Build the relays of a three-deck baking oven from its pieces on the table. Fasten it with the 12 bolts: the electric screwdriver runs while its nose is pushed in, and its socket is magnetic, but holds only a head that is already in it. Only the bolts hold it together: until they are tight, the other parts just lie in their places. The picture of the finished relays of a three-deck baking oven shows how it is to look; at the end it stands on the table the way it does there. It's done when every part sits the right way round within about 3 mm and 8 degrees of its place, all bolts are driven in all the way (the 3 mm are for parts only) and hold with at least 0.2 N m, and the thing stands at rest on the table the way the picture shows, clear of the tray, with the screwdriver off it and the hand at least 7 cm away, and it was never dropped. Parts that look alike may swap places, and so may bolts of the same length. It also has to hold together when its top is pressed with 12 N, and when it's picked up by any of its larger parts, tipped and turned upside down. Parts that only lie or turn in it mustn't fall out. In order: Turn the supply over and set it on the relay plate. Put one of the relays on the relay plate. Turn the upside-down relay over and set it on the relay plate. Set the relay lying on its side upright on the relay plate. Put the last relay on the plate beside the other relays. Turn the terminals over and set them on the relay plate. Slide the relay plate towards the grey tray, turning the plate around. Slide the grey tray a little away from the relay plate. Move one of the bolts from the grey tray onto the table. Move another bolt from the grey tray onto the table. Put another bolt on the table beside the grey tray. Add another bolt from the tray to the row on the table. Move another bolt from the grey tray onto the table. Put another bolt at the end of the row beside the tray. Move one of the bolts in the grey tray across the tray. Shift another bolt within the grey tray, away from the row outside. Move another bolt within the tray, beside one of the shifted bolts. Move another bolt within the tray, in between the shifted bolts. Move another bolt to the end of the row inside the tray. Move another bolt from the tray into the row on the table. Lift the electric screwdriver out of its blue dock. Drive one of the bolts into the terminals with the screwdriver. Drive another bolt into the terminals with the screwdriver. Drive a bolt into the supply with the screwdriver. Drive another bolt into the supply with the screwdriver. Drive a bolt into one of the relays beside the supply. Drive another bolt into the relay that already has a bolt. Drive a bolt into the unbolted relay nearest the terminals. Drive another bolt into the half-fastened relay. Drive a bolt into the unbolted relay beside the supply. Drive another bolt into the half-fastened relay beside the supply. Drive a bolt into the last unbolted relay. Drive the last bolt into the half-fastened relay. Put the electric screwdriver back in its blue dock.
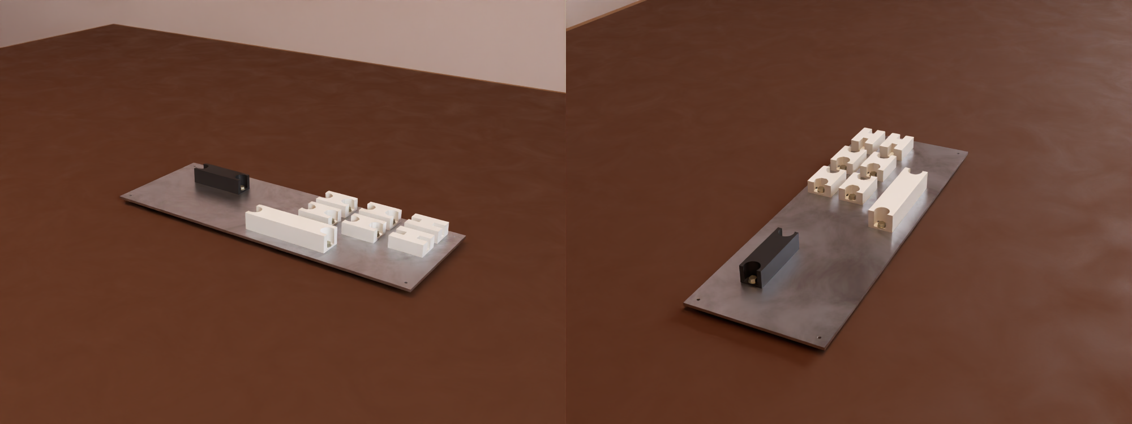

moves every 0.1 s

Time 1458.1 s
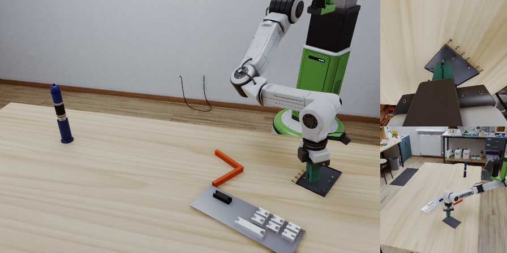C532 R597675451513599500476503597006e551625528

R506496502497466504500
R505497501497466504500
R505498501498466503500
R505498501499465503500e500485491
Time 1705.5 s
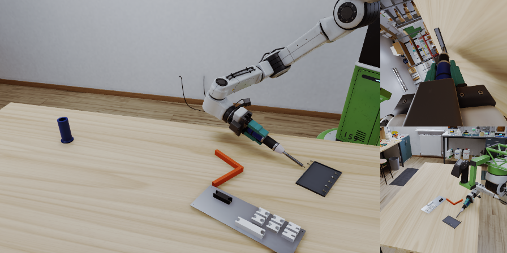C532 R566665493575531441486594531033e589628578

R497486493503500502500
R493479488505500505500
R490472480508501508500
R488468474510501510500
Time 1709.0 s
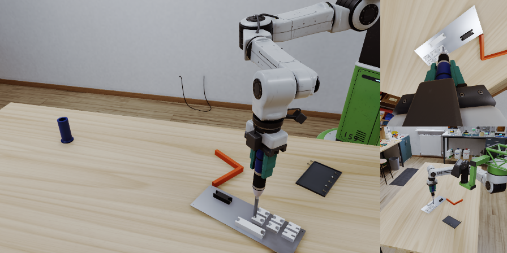C532 R545636413500600500449500586033e549573499

R500498500
hold
hold
hold
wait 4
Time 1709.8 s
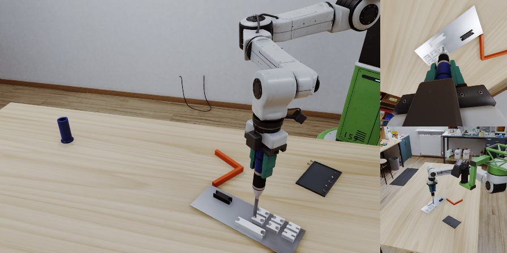C532 R545636413500600500449500586033e549573499

hold
hold
hold
hold
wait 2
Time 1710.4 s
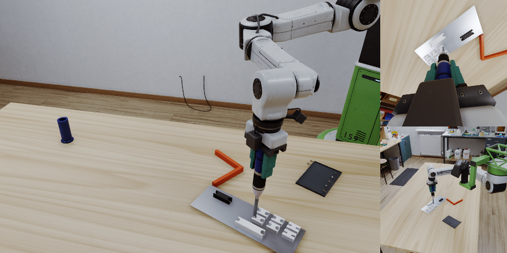C532 R545636413500600500449500586033e549573499

hold
hold
hold
hold
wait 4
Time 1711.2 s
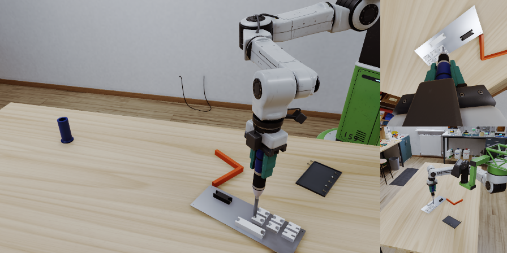C532 R545636413500600500449500586033e549573499

hold
hold
hold
hold
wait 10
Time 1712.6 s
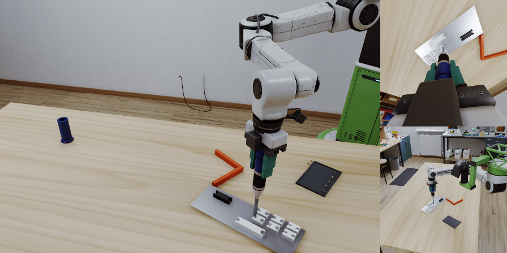C532 R545636413500600500449500586033e549573499

hold
hold
hold
hold
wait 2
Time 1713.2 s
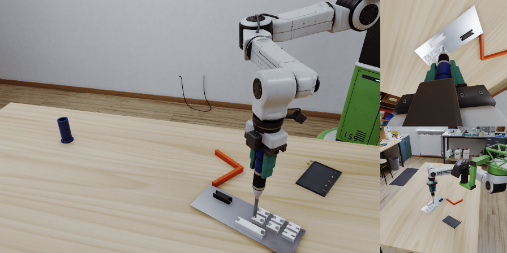C532 R545636413500600500449500586033e549573499

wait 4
R500499500
hold
R500500500
R501501500
R501502500
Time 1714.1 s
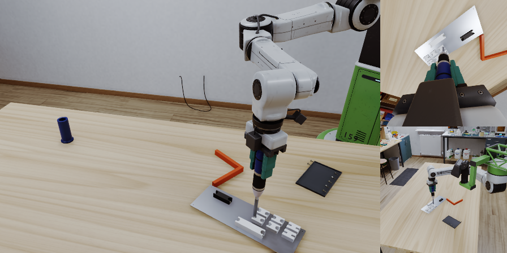C532 R545636413500600500449500586033e549574499

R500502500
R500502501
R500502501
R500503500
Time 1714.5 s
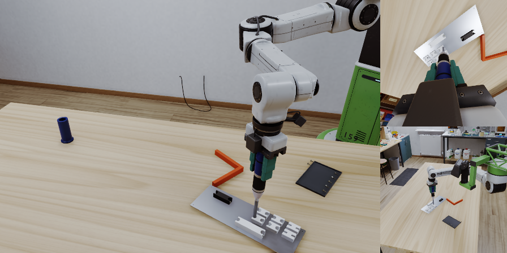C532 R545638413500600500449500586033e549575499

R500503500
R501504500
R501505500
R500506500
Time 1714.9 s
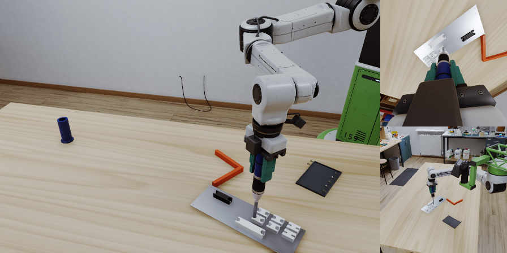C532 R545639413500600500449500586033e550575498

R500505501500500499500
hold
hold
R501504500
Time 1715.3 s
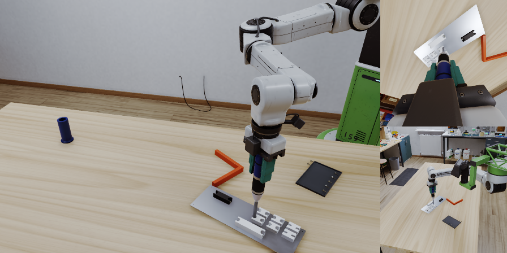C532 R544639413501600500449500586033e550576498

hold
hold
hold
hold
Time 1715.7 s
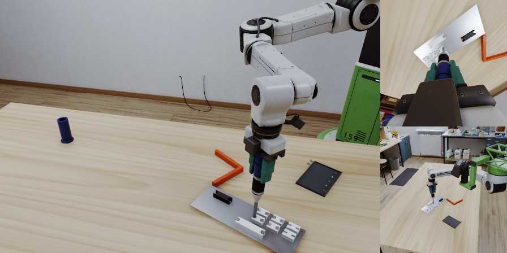C532 R544639413501600500449500586033e550576498

hold
hold
R501504500
hold
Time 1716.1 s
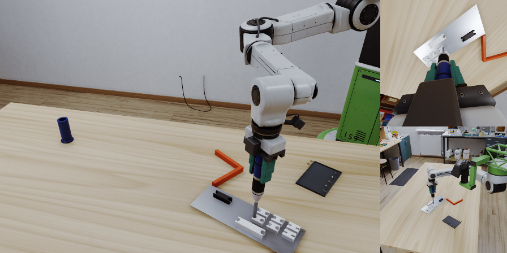C532 R544640412501600500449500586033e550576498

R501504501
hold
hold
hold
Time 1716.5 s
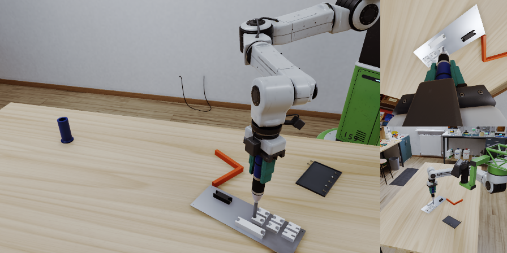C532 R544640413501600500449500586033e550576498

hold
R501504500
hold
hold
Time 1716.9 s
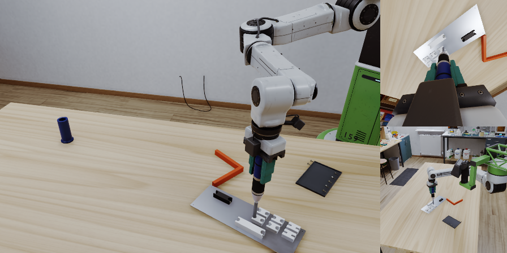C532 R544640413501600500449500586033e550576498

hold
hold
hold
R501504501
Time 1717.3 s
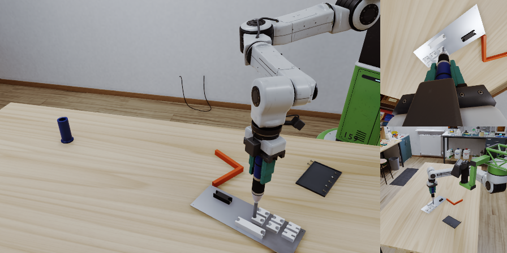C532 R544640413501600500449500586033e550576498

hold
hold
hold
hold
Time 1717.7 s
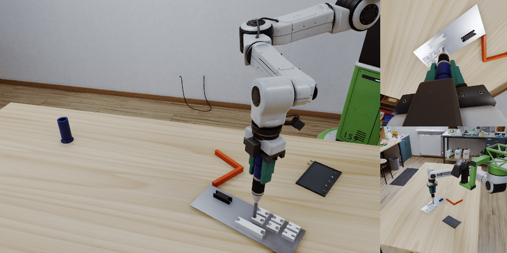C532 R544640413501600500449500586033e550576498

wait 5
R501504500
hold
hold
hold
hold
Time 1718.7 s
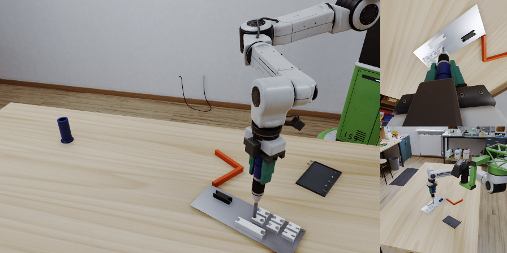C532 R545640413501600500449500586033e550576498

hold
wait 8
R499503502499500498500
R497502504497500497500
R494501506496500495500
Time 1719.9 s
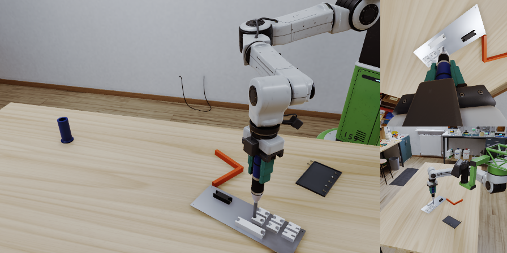C532 R544640413503600499449503586033e549577500

R491500507495500493500
R488501509494500491500
R487502511493500490500e495508520
R487503511493500490500
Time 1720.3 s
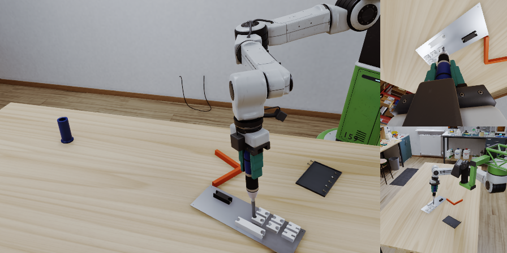C532 R539640417515598490450516585033e547580507

R488504510493500490500
R488505510493500490500
R488506509493500489500
R488506509493500490500
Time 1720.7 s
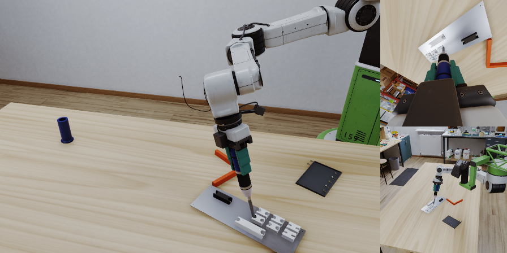C532 R533642421529593479454533582033e547585514

R489506509494500491500
R491504507494500492500e501506506
R493501505496500494500
R495496504498500497500
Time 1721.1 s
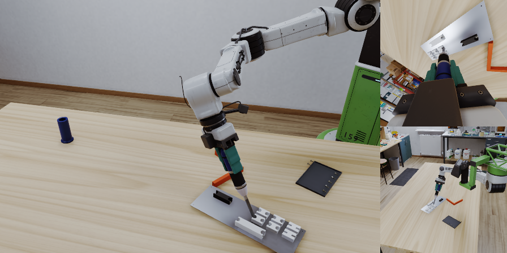C532 R529644424540587471459545579033e548588516

R497492505499500498500
R500488510498500498500
R505488518498501496500
R511490528496502494500
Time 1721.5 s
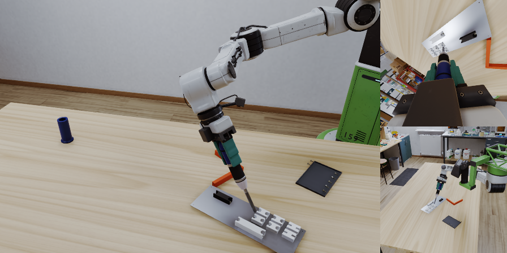C532 R530640428542585469461548578033e547588522

R515494537495502492500e503514547
R518498544494502490500
R521502547494502489500
R523505548493502489500e518526555
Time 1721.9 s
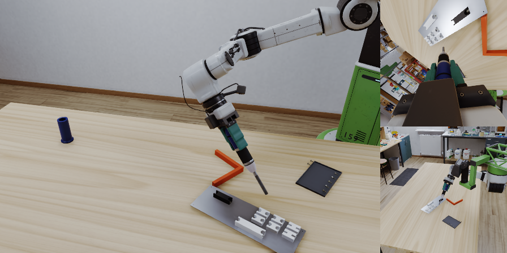C532 R537639445551576460470559575033e550597543

R524506548493502489500
R524509548494502489500
R524511547494502489500e531526545
R523513546494502489500
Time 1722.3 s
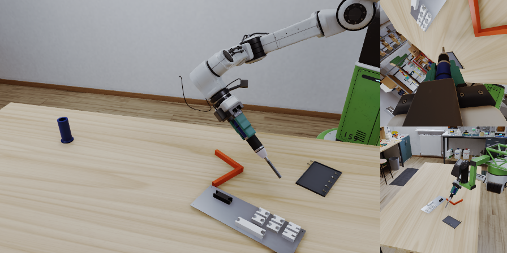C532 R547643465560564452482570570033e562608564

R523515546494502489500
R524516545494501489500e538523534
R525517544494501489500
R525519542494501489500
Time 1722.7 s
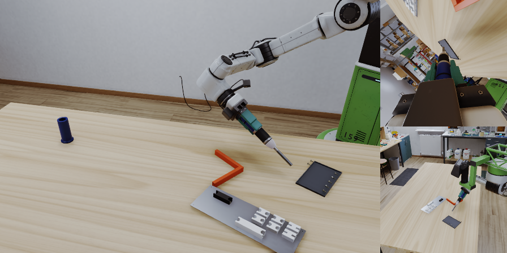C532 R557650484567549445495577563033e577618578

R525521540494501490500e538517522
R524523536495501490500
R522523530495501491500
R517523523496500493500
